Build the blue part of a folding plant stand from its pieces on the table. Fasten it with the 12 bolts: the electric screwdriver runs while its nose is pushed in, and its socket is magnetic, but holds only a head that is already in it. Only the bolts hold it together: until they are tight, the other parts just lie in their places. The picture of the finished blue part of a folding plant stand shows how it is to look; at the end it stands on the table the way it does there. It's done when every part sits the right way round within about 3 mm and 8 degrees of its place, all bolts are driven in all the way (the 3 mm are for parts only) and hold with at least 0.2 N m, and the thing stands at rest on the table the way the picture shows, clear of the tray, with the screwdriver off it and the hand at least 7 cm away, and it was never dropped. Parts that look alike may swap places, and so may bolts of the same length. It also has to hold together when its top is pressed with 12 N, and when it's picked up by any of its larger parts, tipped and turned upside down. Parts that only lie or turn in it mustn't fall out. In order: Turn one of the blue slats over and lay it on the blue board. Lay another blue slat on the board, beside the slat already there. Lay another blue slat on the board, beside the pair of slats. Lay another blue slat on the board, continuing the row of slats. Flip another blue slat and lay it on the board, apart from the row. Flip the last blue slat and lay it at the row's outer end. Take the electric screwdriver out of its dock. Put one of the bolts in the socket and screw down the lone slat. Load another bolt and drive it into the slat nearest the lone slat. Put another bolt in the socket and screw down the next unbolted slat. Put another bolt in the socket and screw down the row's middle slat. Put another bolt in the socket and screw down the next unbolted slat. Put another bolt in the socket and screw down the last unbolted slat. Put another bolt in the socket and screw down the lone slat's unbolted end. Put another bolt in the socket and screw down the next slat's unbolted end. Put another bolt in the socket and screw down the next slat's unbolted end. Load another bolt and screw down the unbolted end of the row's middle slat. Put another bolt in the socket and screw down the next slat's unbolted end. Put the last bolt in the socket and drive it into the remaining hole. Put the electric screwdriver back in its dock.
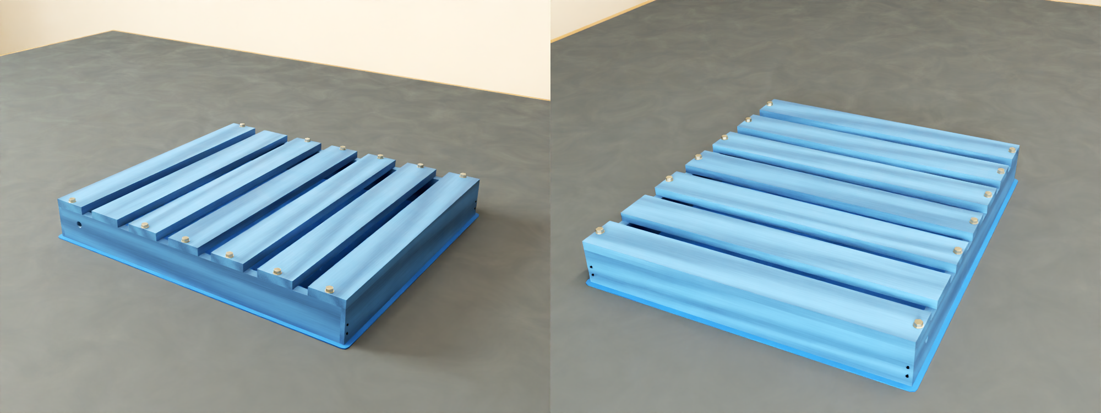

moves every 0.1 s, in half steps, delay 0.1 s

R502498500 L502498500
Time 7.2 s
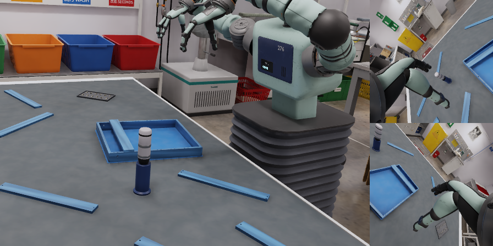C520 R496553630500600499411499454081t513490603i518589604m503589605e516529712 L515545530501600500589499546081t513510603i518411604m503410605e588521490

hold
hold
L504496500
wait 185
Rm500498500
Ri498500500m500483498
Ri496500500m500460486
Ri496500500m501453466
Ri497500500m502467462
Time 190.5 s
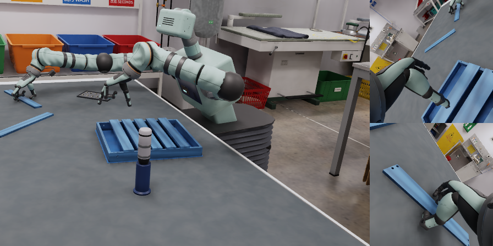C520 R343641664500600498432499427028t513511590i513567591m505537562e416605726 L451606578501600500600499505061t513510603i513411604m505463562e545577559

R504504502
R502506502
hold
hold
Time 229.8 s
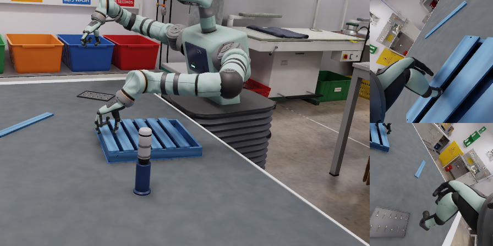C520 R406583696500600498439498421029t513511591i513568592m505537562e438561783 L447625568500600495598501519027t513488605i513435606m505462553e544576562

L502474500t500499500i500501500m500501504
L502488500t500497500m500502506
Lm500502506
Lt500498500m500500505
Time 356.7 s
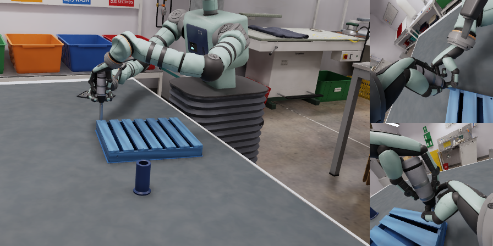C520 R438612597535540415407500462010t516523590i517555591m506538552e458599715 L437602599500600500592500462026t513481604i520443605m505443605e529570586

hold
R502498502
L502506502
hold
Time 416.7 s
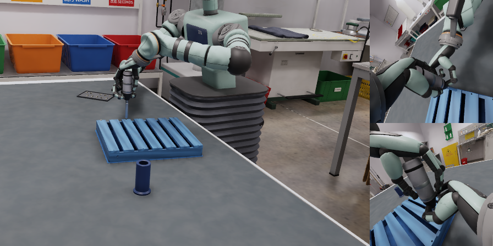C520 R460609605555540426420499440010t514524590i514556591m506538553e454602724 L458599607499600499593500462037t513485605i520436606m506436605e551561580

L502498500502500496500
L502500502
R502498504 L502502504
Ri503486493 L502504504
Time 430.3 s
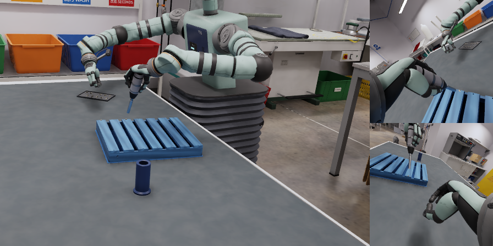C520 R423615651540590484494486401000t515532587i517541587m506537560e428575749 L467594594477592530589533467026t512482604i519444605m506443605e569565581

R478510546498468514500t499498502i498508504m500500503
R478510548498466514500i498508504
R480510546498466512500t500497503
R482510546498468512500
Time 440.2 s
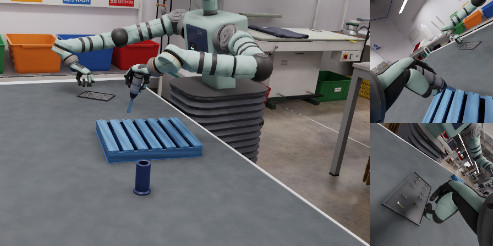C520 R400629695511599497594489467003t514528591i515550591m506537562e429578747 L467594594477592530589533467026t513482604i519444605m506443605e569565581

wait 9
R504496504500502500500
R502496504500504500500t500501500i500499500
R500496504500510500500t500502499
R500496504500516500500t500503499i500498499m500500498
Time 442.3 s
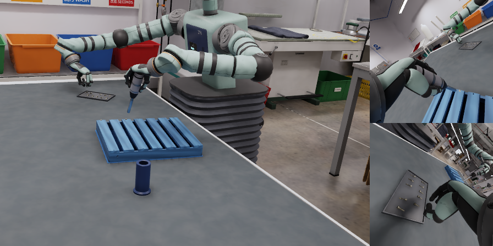C520 R399629696510599495585489448002t514529591i515550592m506537563e429580755 L467594594477592530589533467026t512482604i520444606m506443605e569565581

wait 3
R502498502
R504504504
R506510506
R508518506 Li498514495
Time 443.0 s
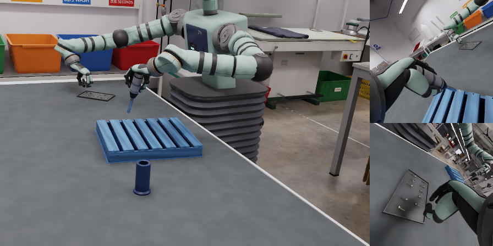C520 R399630696510599495585489448002t514529591i515550592m506537563e430581755 L467594594477592530589533467026t512482604i520444606m506443605e569565581

R510528508
R510532508
R506528504
R504520504
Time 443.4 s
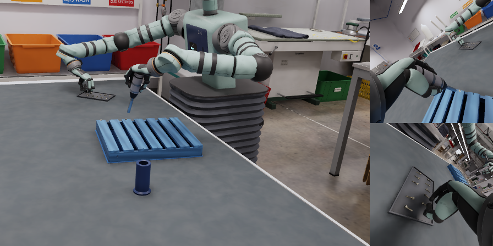C520 R401638697510599495585489448002t514529591i515550592m506537563e431585755 L467594594477592530589533467026t512482604i520444605m506443605e569565581

R502512504
R502506502
R502502502
R502500504
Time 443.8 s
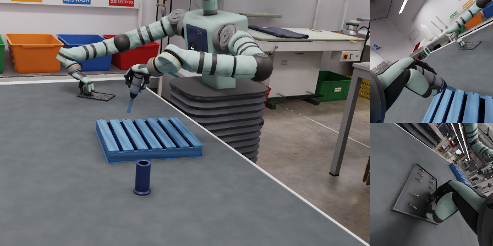C520 R401640697510599495585489448001t514529590i515550592m506537563e432585754 L467594594477592530589533467026t512482604i520444605m506443605e569565581

hold
hold
Lt503475492
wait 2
R502502504i500499499
Rt500504500i500494499
hold
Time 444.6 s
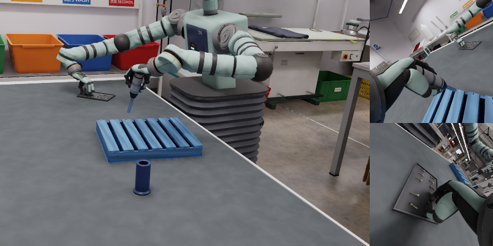C520 R401640697510599495585489448000t514530590i515548592m506537563e432585754 L467594594477592530589533467026t513482604i520444605m506443605e569565581

Ri501495500
R502494502t500503501i500497500
Rt500499500i500499500
R502496504t500500499i500499499m500500498
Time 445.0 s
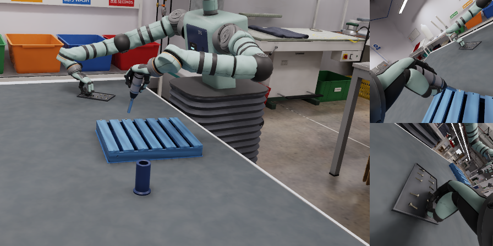C520 R401640697510599495585489448000t514533591i516545592m506537563e431585754 L467594594477592530589533467026t513482604i520444605m506443605e569565581

R504502504t501502498i501497498m500500497
hold
Rt501502500m500500497
hold
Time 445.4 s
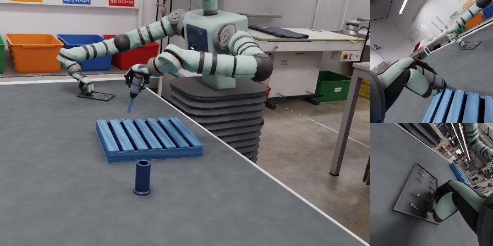C520 R401640697510599495585489448000t515533590i516544591m506537559e432586754 L467594594477592530589533467026t513482604i520444605m506443605e569565581

Rm500500498
R502498504 L500496506500502500500
R502494504 L500496512498506504500
R502486502 L502496520492510508500
R504478500500502498500 L504496528490514512500
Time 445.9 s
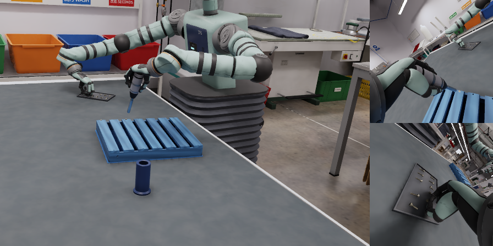C520 R401640697510599495585489448000t515533590i516544591m506537557e431585755 L467595596476592530587534464026t513482604i520444605m506443605e569567581

R508474498500506496500t500502499 L504498536488520514500
R510476496502512492500i500498499 L504500540484524516500t504475492
R514482492504518488500 L504502544484526518500
R520488488506524484500 L502502544484526518500
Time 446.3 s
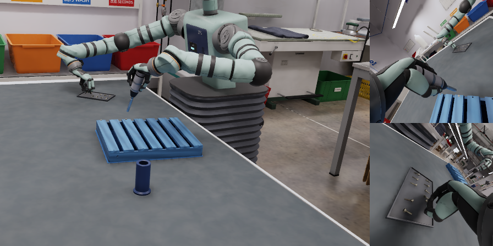C520 R402635696514599496580486442000t515533590i516544591m506537557e431584757 L467596603470592524575539447026t513482604i520444605m506443605e569571582

R524492486506528482500 L502500544484524518500t502475492
R524492486506528482500 L502500542484524520500
R524492488508528480500 L504500542484526518500
R524494488508530480500 L504502544484526518500e486520504
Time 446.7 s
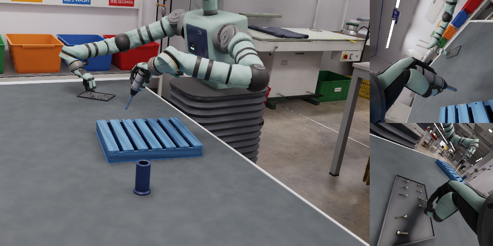C520 R408634693526596497564480426000t515533590i516544591m506537557e432586760 L467597612460590519558540429026t514482604i520444605m506443605e567577583

R522494486506530482500 L504502542484524518500
R522494486506528482500e502504514 L504502542484524518500
R524494486506528480500 L504500542484526518500
R524492486506530480500 L504500542484526518500
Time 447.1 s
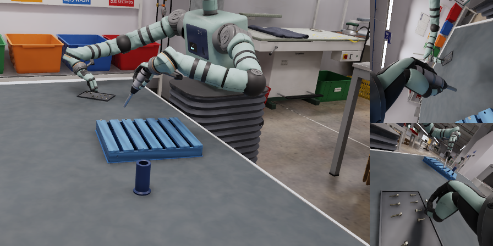C520 R413633689539592495543477413000t515533590i516544591m506537557e433588764 L467598621451586516537537415026t514482604i520444605m506443605e565581584

R524492486506530482500 L502502540484524518500t501475492
R524494486506528482500 L504502542484524518500
R522494486506528480500 L504502542484526518500
R524494486506528480500 L504500540484526518500
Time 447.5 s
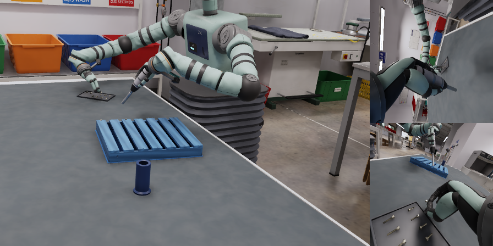C520 R418632686551586490519478404000t515533590i516544591m506537557e434590769 L467600630443581516515529405026t514482604i520444605m506443605e562586586

R524494486506528482500 L502502540484524518500
R524492488506530482500 L504504540484524518500
R524492488508530480500 L504502542484526518500
R526492486508528480500 L502502542484526518500
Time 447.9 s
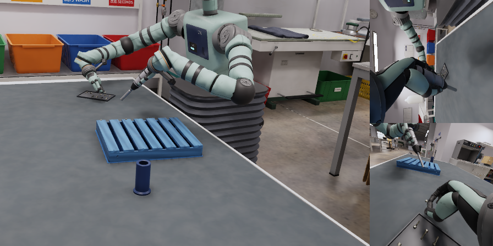C520 R424631682560578482494483402000t515533590i516544591m506537557e436591774 L467601639435574518493517402026t514482604i520444605m506443605e557590587

R524494486506528482500 L502504540484524518500
R524494486506528482500 L502504540484524518500
R524494488506526482500 L504502542484526518500
R522494492506524484500 L504502540484526518500
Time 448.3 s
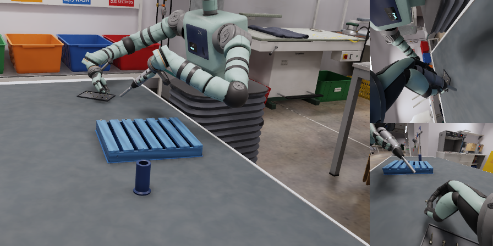C520 R429630679566570473471491405000t515533590i516544591m506537557e437591778 L467603648429567522472502404026t514482604i520444605m506443605e552593589

R516494494504518488500 L502502540484524518500
R510496494502512494500 L502502540484524518500
R506496498500506498500 L502502540484524518500
L500504538486524516500
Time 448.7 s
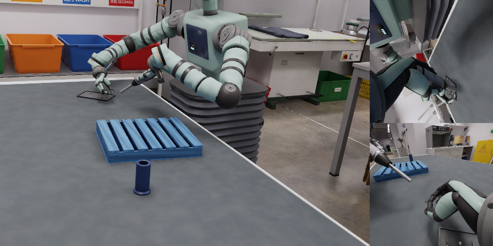C520 R432629677567566467459496409000t515533590i516544591m506537557e437591780 L466604656425560528455485412026t514482604i520444605m506443605e545596592

L496506532488520514500
R502498500 L490510528490514510500t501475492
L484512522494508506500
L482512516498504504500
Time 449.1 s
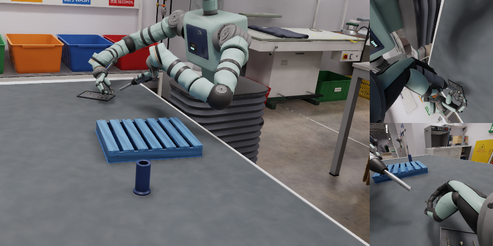C520 R432629677567566467459496409000t515533590i516544591m506537557e437591780 L464607663424555533446473420026t513482604i520444605m506443605e539598595

L486508512
L492504506
L496500502
hold
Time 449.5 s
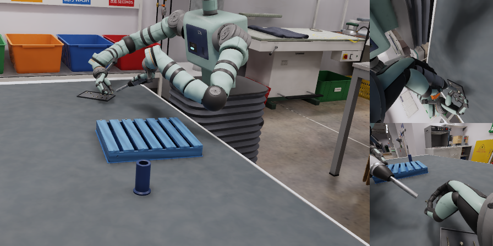C520 R432629677567566467459496409000t515533590i516544591m506537557e437591780 L461609665423555534445472421026t513482604i520444605m506443605e537600597

hold
hold
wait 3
Lt500475492
hold
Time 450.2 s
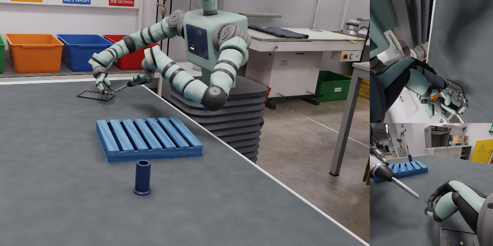C520 R432629677567566467459496409000t515533590i516544591m506537557e437591780 L461609665423555534445472421026t513482604i520444605m506443605e537600597

hold
hold
Lt502475493
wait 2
Lt502475492
R504496500 L502496502502498498500
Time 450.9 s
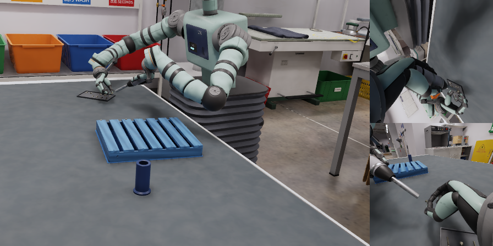C520 R432629677567566467459496409000t515533590i516544591m506537557e437591780 L461609665423555534445472421026t512482604i520444605m506443605e537600597

L502496502508494496500
R504494500 L502494502514490494500i497514495
L502494502518486492500
R504494500 L502494502520484492500
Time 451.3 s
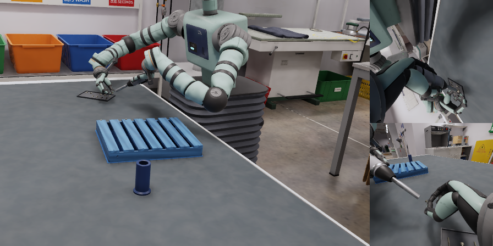C520 R433629677567566467459496409000t515533590i516544591m506537557e437590780 L460609666424555534450483415026t512482604i519444605m506443605e539602597

R504496500 L502494502520486492500
L502494502516488494500
L502496502512492496500
hold
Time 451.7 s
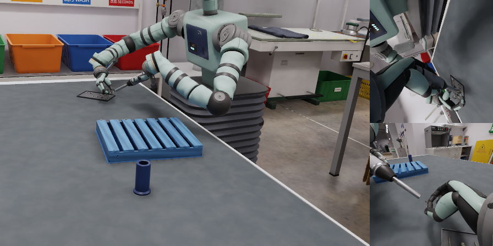C520 R433629677567566467459496409000t515533590i516544591m506537557e437590780 L460608666423555534458496410026t512482604i519444605m506443605e542605599

L502496500502498500500
hold
Rt500503499
hold
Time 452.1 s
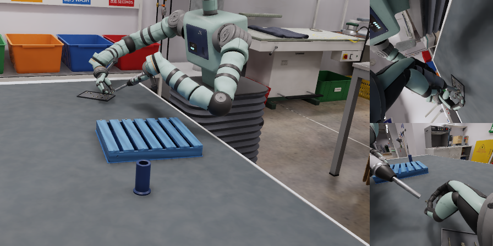C520 R433629677567566467459496409000t515533590i516544591m506537557e437590780 L460608666423555533458497409026t512482604i519444605m506443605e542605599

hold
Ri500498499
hold
hold
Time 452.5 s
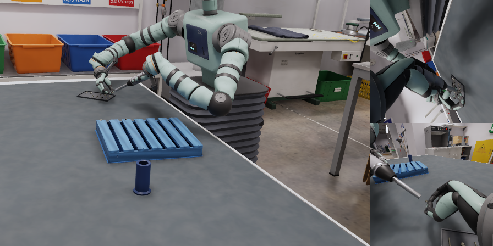C520 R433629677567566467459496409000t515534590i516544592m506537557e437591780 L460608666423555533458497409026t512482604i519444605m506443605e542605599

L502496502
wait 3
Li499514495
hold
hold
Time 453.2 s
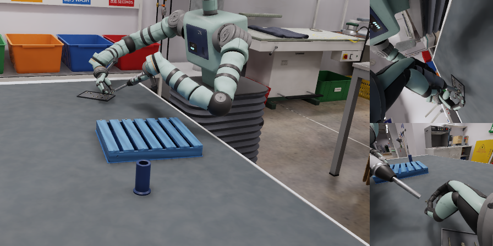C520 R433629677567566467459496409000t515534590i516544592m506537557e437590780 L460608666423555533458497409026t512482604i520444605m506443605e542605599

R504494502
R508490502500498498500
R510486502498498498500 Lt503475492
R510486502498498498500
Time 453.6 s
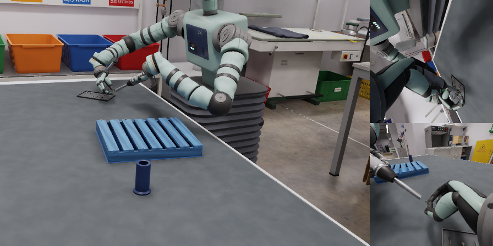C520 R434628677568565467459496409000t515534590i516544592m506537557e437590780 L460608666423555533458497409026t512482604i520444605m506443605e542605599

R508488500
R506490498498498500500 Lt502475492
hold
R504496500500500500500
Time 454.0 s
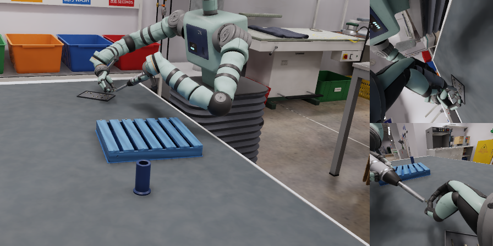C520 R435626677569564467460495408000t515534590i516544592m506537557e437590780 L460608666423555533458497409026t513482604i520444605m506443605e542605599

hold
hold
hold
Lt501475492
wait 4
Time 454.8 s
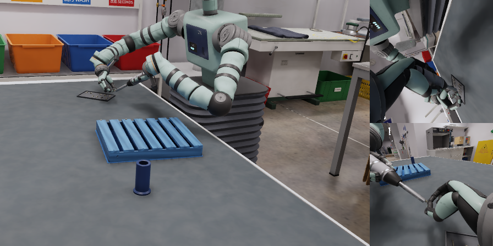C520 R435626677569564467460496408000t515534590i516544592m506537557e437590780 L460608666423555533458497409026t513482604i520444605m506443605e542605599

hold
R502500500
R504500500
Lm500512495
R502498502
hold
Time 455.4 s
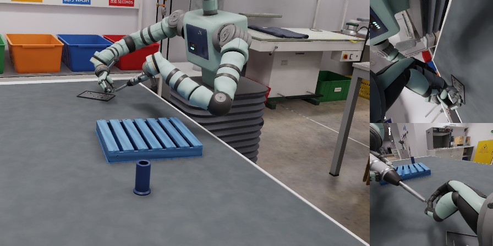C520 R435626676569564467460496408000t515534590i516544592m506537557e437590780 L460608666423555533458497409026t513482604i520444605m506443605e542605599

hold
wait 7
R504496500
R508496496 Lt502475492
R510496496
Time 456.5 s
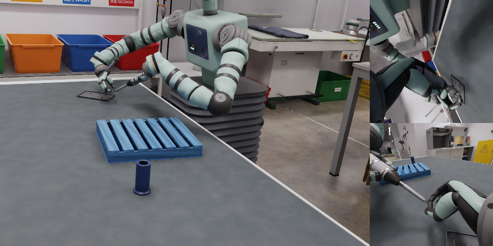C520 R436626676569564467460496408000t515534590i516544592m506537557e437590780 L460608666423555533458497409026t513482604i520444605m506443605e542605599

hold
hold
R498498502
R494500504t500502498
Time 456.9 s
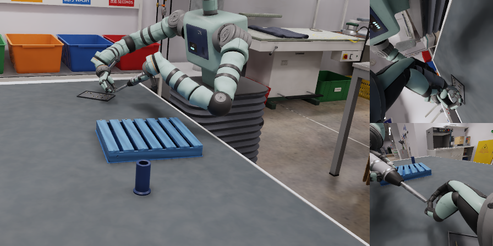C520 R436626676569564467460496408000t515533590i516544592m506537557e437590780 L460608666423555533458497409026t513482604i520444605m506443605e542605599

R492502506
R492504506
R492504506
R494504504t501501500
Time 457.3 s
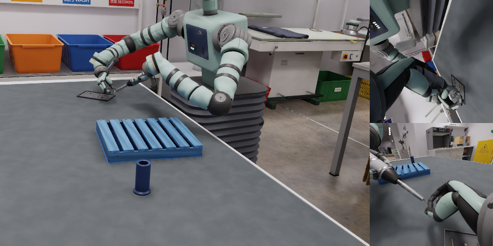C520 R434628677569564467460496408000t514534589i516543591m506537557e437591780 L460608666423555533458497409026t513482604i520444605m506443605e542605599

R496504498i500498499
R502496500
hold
Rt500501500
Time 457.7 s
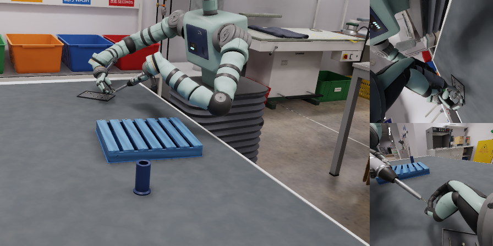C520 R434628677569564467460496408000t515534589i516543591m506537557e437591780 L460608666423555533458497409026t513482604i520444605m506443605e542605599

R504496502
hold
hold
R500500498
R498504496
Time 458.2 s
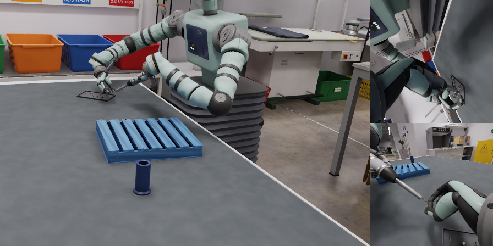C520 R434628677569564467460496408000t515534590i516543591m506537557e437591780 L460608666423555533458497409026t513482604i520444605m506443605e542605599

R498502496
hold
hold
hold
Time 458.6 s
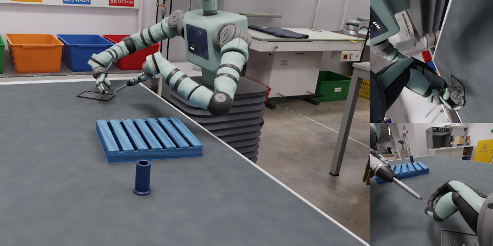C520 R433629676569564467460496408000t515534590i516543591m506537557e437592779 L460608666423555533458497409026t513482604i520444605m506443605e542605599

hold
hold
hold
hold
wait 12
